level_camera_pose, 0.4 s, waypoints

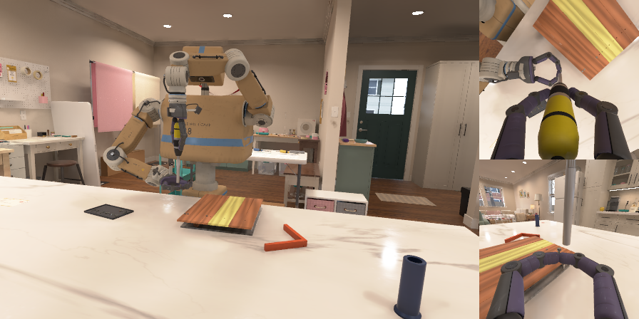R -201 273 1009, 51 1 -86, -86 1 -51, 0, tips 0 -7 129, 0 6 130. L -211 119 1009, 1 100 4, 55 3 -84, 25, tips 0 22 146, 0 -20 146. Base. Camera 378, 1 16 99, 100 -4 0
R450568502551501414414501449000t500500500i500500500 L447530502501600504555503416025t500500500i500500500 B500500500

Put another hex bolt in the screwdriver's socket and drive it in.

R448567502t500502500i500496497 L447529503501600505567503426010t500478491i500533483
